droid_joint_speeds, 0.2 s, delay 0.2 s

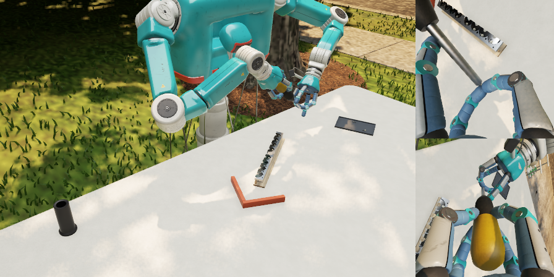R joints 40 30 -47 127 61 -68 66, 321 26 231, 5 76 -65, 95 15 26, 26, tips 0 -19 123, 21 0 122, 0 20 123, -19 0 123. L joints 34 67 -65 130 -118 37 -98, 322 153 115, 17 -65 -74, -97 -26 0, 0, tips 0 5 111, 76 0 121, 0 -6 112, -75 0 122. Torso joints 493. Base. Camera 1002 -911 734, -64 56 -53, 66 75 0

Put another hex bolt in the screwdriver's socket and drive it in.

[0.03, 0.02, -0.04, 0.00, 0.02, 0.04, -0.19, 0.91, 0.000, 0.000, 0.000, 0.000, 0.000, 0.000, 0.000, 0.000, 0.000, 0.000, 0.000, 0.000, 0.00, -0.01, 0.00, 0.00, -0.01, 0.01, 0.01, 1.00, 0.000, 0.000, 0.000, 0.000, 0.000, 0.000, 0.000, 0.000, 0.000, 0.000, 0.000, 0.000, 0.000, 0.000, 0.000, 0.00]
